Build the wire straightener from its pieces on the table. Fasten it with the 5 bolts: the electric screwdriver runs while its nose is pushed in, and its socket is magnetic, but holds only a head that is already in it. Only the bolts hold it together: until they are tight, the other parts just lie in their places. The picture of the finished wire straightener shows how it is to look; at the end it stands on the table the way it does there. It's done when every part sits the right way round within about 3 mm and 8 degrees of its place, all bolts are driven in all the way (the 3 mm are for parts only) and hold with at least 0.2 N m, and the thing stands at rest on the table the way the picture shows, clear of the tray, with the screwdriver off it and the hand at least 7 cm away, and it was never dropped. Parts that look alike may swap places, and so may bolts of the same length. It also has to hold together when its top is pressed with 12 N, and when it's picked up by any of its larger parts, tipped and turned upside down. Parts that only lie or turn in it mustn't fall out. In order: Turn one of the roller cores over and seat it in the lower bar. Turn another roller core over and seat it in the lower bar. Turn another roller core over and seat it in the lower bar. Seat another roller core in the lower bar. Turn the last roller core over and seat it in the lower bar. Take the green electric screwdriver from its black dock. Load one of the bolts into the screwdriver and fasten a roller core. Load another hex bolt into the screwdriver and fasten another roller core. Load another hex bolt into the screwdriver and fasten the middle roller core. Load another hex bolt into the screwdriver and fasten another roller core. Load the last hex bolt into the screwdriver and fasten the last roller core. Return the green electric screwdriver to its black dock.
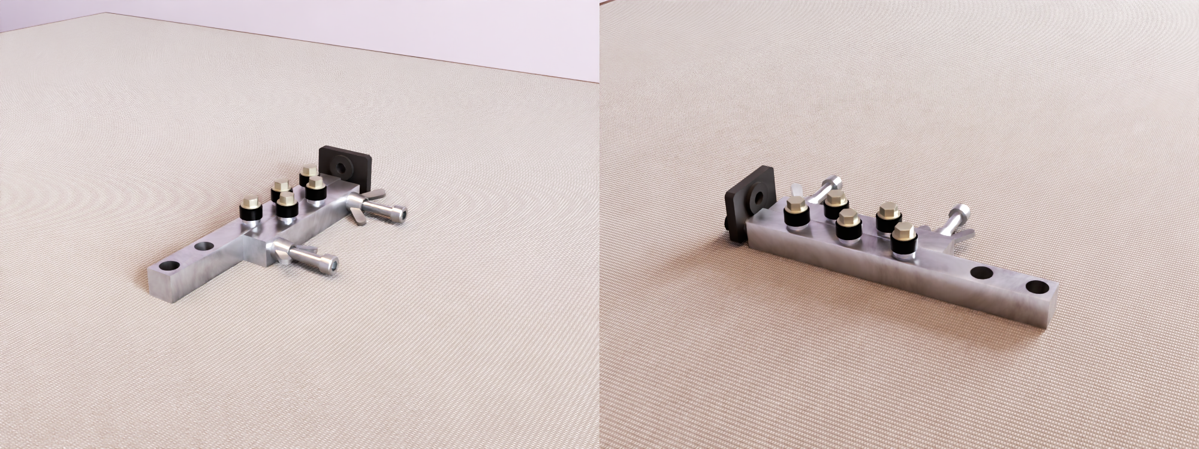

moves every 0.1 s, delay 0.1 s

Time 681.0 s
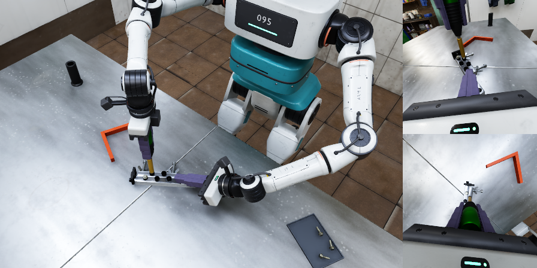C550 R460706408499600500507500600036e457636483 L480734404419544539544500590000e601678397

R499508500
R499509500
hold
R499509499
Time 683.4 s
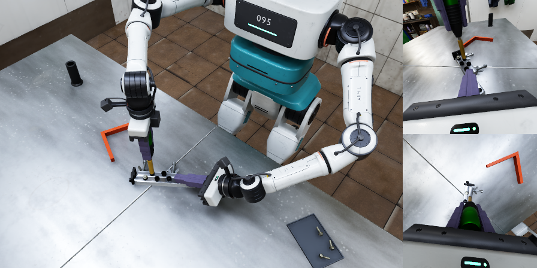C550 R460707408500600501507499600036e457636483 L480734403419544539544500590000e602678397

hold
hold
hold
hold
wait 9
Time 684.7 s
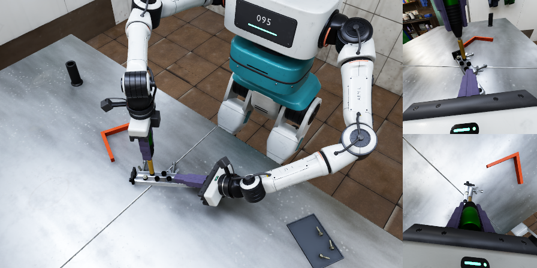C550 R460707408500600501506499600036e457636483 L480734403419544539544500590000e602678397

hold
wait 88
R499502499 L500505500
R499499499 L500509500
R499493499 L500510500
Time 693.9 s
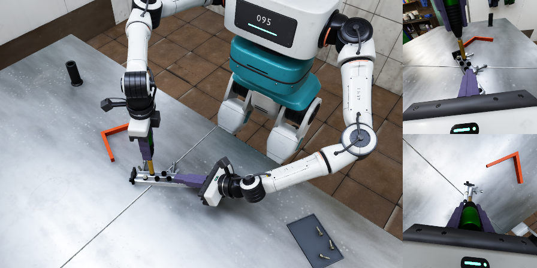C550 R460707408500600501507499600036e458636482 L480734403419544539544501590000e602678398

R498488499
R498487499 L503510500
hold
R500500500
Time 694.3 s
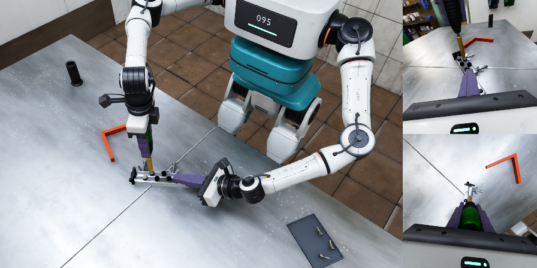C550 R460703408500600500507500600036e458635483 L479734403418542539544501590000e601679398

hold
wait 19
R500498500 L502508500
R499493500 L503500500
R499485500 L505490499499500497516
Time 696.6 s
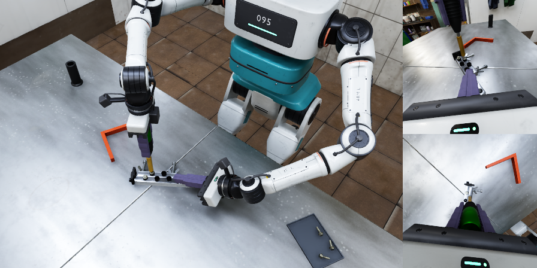C550 R460703408499600501507500600036e458634483 L479734403418542539544501590000e601679398

R499475500 L509481496498499496500
R503468499 L517479493497497493500
R514471493 L527489490494495486500
R525480487 L535497487492493481500
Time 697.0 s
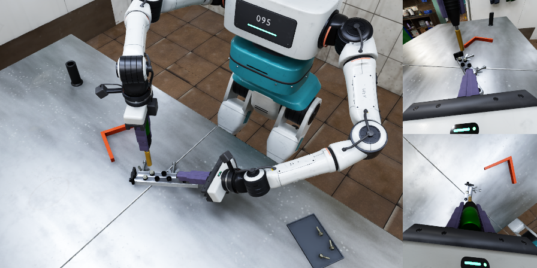C550 R460694408500600500507500600036e459630483 L484728402421549536542500591000e606670394

R533491484500500500500 L538500485492490477500e502430491
R534498484 L538501485492488475500
R528502488 L539501484493487474500e486437503
R518502492499500500500 L541502483495485473500e489458506
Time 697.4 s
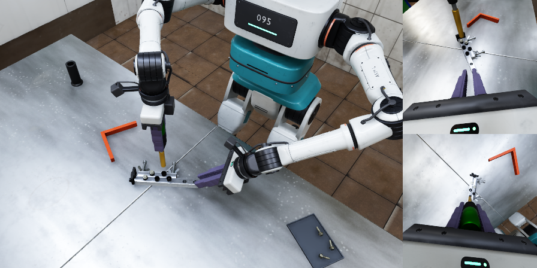C550 R473689402500600501507499600036e468628476 L500728396437576518528500596016e608641390

R509500495 L541501484496483473500e492476505
L541499485497481474500e495490502
L540498485500478477500e498498500
L540499486502476480500
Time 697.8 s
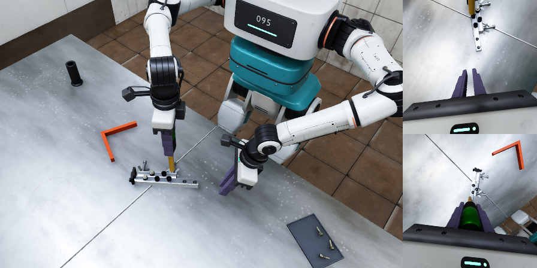C550 R478690399500600500507500600036e471629474 L518727389468595501503500600016e606629392

L540498487503474483500e503500500
L540497489503473486500
L539498490504471490500
L537497490504470494500e522506500
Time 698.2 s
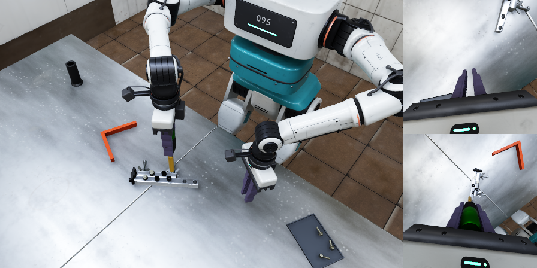C550 R478690399500600500507500600036e471629474 L536726383494600498465500594016e608628392

L536497489503470496500e528511500
L535497488502470497500
L534496488501470498500
L535496489501469499500e531506506
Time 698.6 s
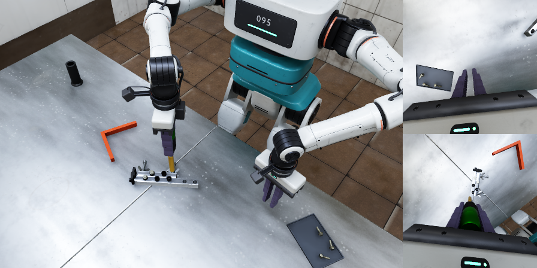C550 R478690399500600500507500600036e471629474 L551725378500600501426499568016e620631393

L535496488500469500500
L535496487500470499500
L534496487500470499500
L534497488500470500500
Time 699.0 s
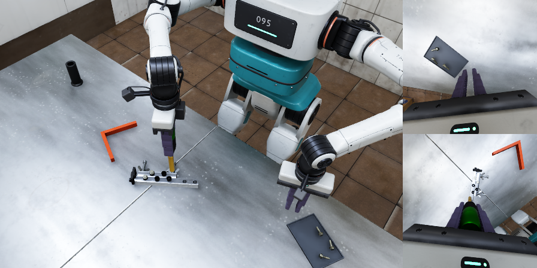C550 R478690399500600500507500600036e471629474 L567723373500600502404499527016e634633396

L534502489500471500500e528514511
L534508489500475499500
L529518489500482499500
L521525491500488500500
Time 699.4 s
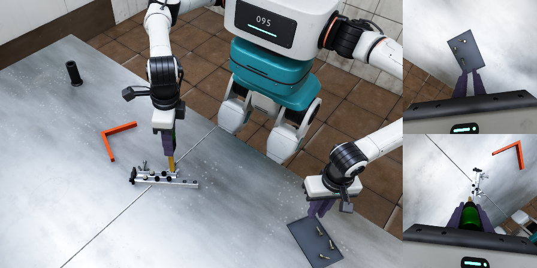C550 R478690399500600500507500600036e471629474 L580723368499600502401499488016e646638401

L512524495
L505517498
L501509500
hold
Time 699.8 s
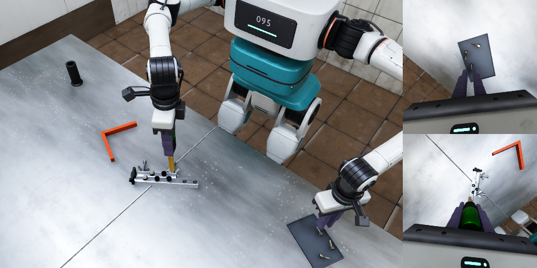C550 R478690399500600500507500600036e471629474 L588734365499600503404500473016e648641402

hold
hold
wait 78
L499501500500500501500
L498503500499500503500
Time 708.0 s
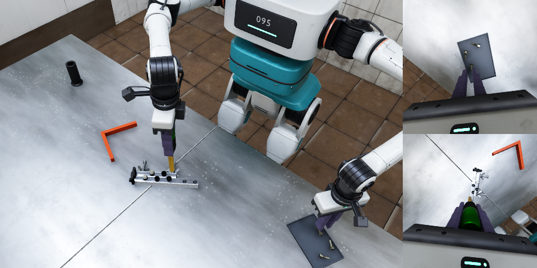C550 R478690399500600500507500600036e471629474 L588734365499600502404500474016e648641402

L497506500497501507500
L496507500495502511500
L496506499495502511500
L498507499497502507500
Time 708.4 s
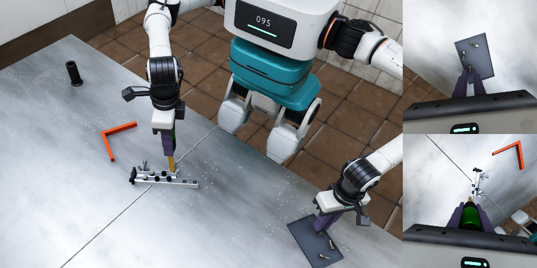C550 R478690399500600500507500600036e471629474 L586737365489599498404489475016e653643405

L499507500499501504500
L500507500
L500505500
hold
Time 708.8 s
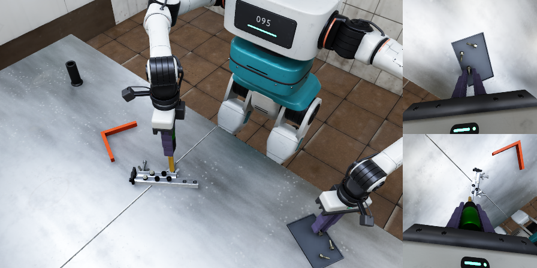C550 R478690399500600500507500600036e471629474 L586739365482598496404481477016e656645407

L500503500
L500503500500500500484
hold
hold
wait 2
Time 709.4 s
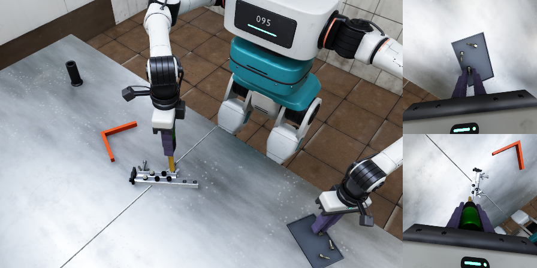C550 R478690399500600500507500600036e471629474 L586740365482598496404482477011e655645407

hold
hold
L496502500
L495502501500500500514
